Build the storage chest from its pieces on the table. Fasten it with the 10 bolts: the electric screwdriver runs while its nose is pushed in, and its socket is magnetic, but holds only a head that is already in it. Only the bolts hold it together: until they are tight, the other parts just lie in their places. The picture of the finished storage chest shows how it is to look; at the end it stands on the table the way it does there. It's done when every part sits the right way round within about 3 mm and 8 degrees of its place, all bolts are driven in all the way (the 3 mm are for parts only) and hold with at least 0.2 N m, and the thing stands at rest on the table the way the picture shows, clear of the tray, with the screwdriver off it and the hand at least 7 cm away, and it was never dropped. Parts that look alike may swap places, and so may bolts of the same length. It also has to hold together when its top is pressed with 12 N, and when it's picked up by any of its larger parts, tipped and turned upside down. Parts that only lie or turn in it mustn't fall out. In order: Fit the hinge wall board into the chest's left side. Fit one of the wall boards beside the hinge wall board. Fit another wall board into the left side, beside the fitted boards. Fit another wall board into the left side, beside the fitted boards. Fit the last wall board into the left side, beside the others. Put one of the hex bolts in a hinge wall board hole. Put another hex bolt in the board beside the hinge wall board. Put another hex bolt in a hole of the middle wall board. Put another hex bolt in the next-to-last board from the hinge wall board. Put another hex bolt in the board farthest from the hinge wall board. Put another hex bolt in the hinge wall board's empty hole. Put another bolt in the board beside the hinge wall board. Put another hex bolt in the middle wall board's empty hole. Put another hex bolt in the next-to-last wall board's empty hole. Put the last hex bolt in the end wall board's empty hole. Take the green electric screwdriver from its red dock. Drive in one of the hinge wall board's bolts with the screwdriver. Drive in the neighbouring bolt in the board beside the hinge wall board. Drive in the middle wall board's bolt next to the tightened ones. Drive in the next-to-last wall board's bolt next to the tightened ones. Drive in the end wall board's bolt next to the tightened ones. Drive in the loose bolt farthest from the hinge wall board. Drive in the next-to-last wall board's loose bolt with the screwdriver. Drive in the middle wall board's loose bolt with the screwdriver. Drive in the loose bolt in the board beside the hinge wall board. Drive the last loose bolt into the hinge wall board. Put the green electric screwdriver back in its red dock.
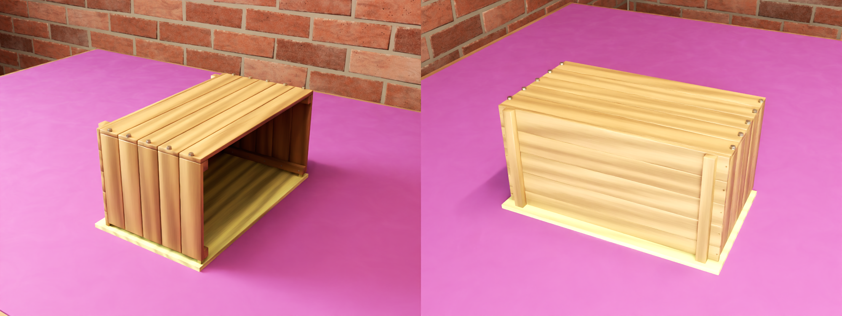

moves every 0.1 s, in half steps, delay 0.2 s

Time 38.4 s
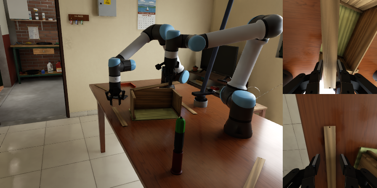C519 R458634572501600501595499533046 L542585555499599513460488591030

R503516500 L494534584507522504500
L495542570506520505500
L497546556505514504500
L497542540505510504500
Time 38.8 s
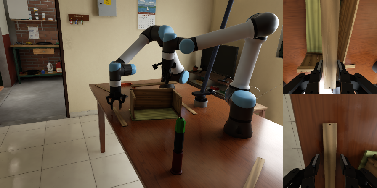C519 R459638572501600500594499533047 L541593576499599517478483596030

L496534523
L498524509502502501500
L500516503
hold
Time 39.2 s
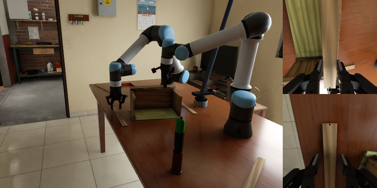C519 R459638572501600500594499533046 L540600582499598518482482597030

hold
hold
hold
hold
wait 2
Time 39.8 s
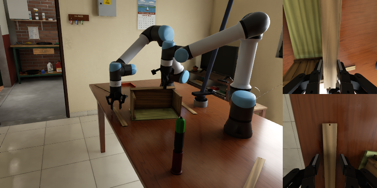C519 R459638572501600500594499533046 L540601582498598519483481597030

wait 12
L500502500502500501500
L502504501
L503506500
L503506500499500502500
L500506500
L500506500
